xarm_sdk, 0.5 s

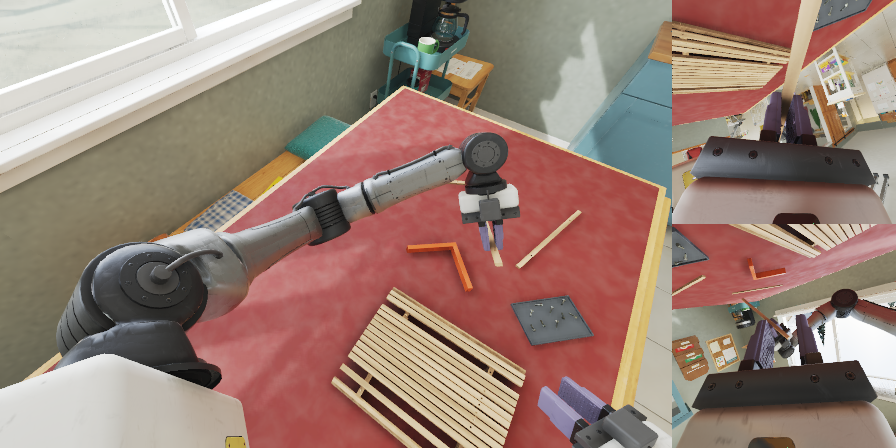R 507 -10 189, -1 85 -52, -100 3 7, 30. L 583 242 200, -1 -67 -74, 79 -46 41, 11. Base. Head 69 54. Camera 187 68 680, 21 55 -81, 93 -36 0
right.set_servo_cartesian([506.5, -9.8, 188.9, 172.7, 58.5, -98.2])
right.set_gripper_position(268)
left.set_servo_cartesian([582.8, 242.3, 199.9, 151.3, 32.5, 43.7])
left.set_gripper_position(96)
base.move(0.0, 0.0, 0.0)
head.move(68.7, 54.0)

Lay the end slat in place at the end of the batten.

right.set_servo_cartesian([546.8, -23.8, 189.1, 113.0, 69.7, -157.8])
left.set_servo_cartesian([598.2, 134.4, 268.9, 161.1, 62.5, 68.5])
left.set_gripper_position(5)
base.move(0.0, -0.1, 0.0)
